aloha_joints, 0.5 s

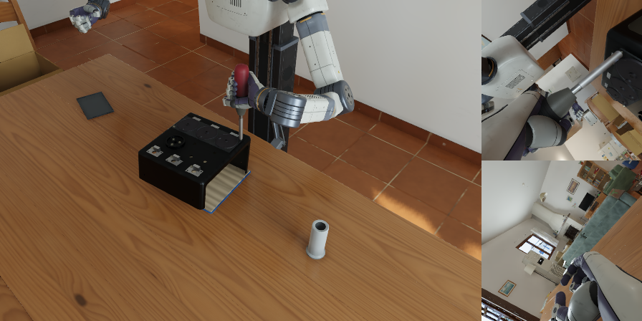R joints 12 97 -53 110 51 54 118, 441 -333 1070, 15 97 17, 99 -15 0, 3, tips 17 34 107, 18 60 108, 7 43 74, -10 40 66, -21 39 59. L joints 13 38 14 98 124 -105 -158, 446 262 1036, 50 -86 -8, 86 49 15, 0, tips 37 -65 102, 20 -35 72, 6 -33 72, -8 -28 68, -21 -28 65. Torso joints 705. Base. Camera 1078 919 1611, -55 -50 -66, -67 74 0
[0.223, 0.655, 0.236, 1.719, 2.168, -1.840, -2.754, 0.00, 0.037, -0.065, 0.102, 0.020, -0.035, 0.072, 0.006, -0.033, 0.072, -0.008, -0.028, 0.068, -0.021, -0.028, 0.065, 0.202, 1.699, -0.922, 1.928, 0.890, 0.936, 2.066, 0.03, 0.017, 0.034, 0.107, 0.018, 0.060, 0.108, 0.007, 0.043, 0.074, -0.010, 0.040, 0.066, -0.021, 0.039, 0.059, 0.705, 0.000, 0.000, 0.000]

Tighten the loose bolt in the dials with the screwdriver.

[0.221, 0.655, 0.233, 1.729, 2.165, -1.836, -2.743, 0.00, 0.034, -0.071, 0.098, 0.021, -0.042, 0.053, 0.006, -0.044, 0.057, -0.010, -0.044, 0.056, -0.021, -0.040, 0.045, 0.202, 1.699, -0.922, 1.926, 0.887, 0.939, 2.069, 0.03, 0.017, 0.033, 0.107, 0.018, 0.060, 0.108, 0.007, 0.044, 0.074, -0.010, 0.041, 0.066, -0.022, 0.039, 0.059, 0.705, 0.000, 0.000, 0.000]
